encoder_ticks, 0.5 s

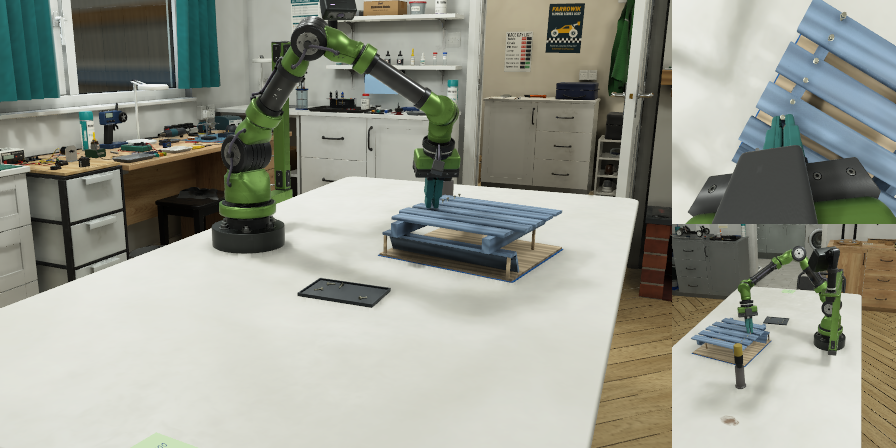R joints 15 33 36 97 -19 69 -121, 395 154 109, -16 28 -95, 88 48 -1, 6. Camera 847 -1303 430, -42 88 -24, 90 43 0
2218,2424,2456,3157,1834,2833,675,6

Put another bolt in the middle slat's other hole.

2218,2426,2456,3161,1836,2826,676,0
